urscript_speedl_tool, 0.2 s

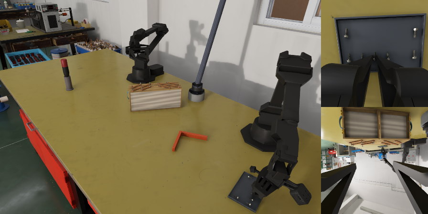R -108 442 1325, 32 32 -89, 94 2 35, 66. L 331 647 528, -15 98 15, 71 0 71, 6. Camera 664, 0 50 86, 100 -1 0

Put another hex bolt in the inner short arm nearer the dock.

speedl(in_tool([0.000, 0.000, 0.000, 0.00, 0.00, 0.00]), a=5) # right
rq_move(0) # right
speedl(in_tool([0.011, 0.006, -0.022, -0.01, 0.01, 0.02]), a=5) # left
rq_move(255) # left
